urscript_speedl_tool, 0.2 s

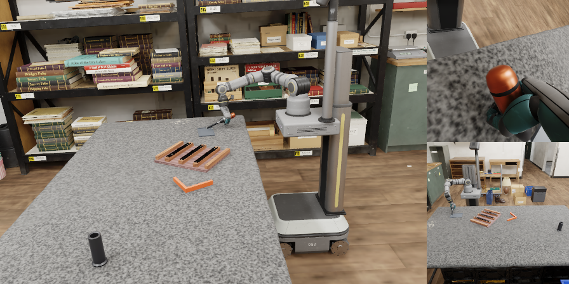R 42 721 2174, -10 91 40, 29 41 -87, 0, tips 12 33 102, 17 38 103, 3 35 101. Base. Camera 743, -2 36 93, 100 6 0

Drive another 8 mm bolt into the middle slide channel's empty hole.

speedl(in_tool([-0.025, -0.008, 0.003, 0.00, 0.00, 0.00]), a=5)
rq_move(255)
set_thumb([0.000, 0.000, 0.000])
set_index([0.000, 0.000, 0.000])
set_middle([0.000, 0.000, 0.000])
set_base([0.000, 0.000, 0.00])
